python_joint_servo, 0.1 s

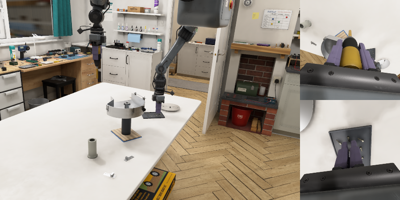R joints 39 41 -103 70 -32 -19 73, 312 -321 31, 0 0 -100, -64 77 0, 9. L joints 94 6 -112 71 -71 12 -9, 548 36 415, 0 0 -100, 27 -96 0, 36. Torso joints 688. Base. Camera -260 1127 652, 38 -86 -33, -91 -42 6
right.servo_j([0.674, 0.720, -1.797, 1.216, -0.553, -0.332, 1.267])
right.gripper.move(0.009)
left.servo_j([1.649, 0.110, -1.956, 1.235, -1.239, 0.201, -0.156])
left.gripper.move(0.036)
torso.move(0.688)
base.move(0.000, 0.000, 0.000)

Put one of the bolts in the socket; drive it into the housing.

right.servo_j([0.660, 0.698, -1.797, 1.171, -0.538, -0.315, 1.254])
left.servo_j([1.651, 0.110, -1.955, 1.235, -1.240, 0.202, -0.156])
left.gripper.move(0.027)
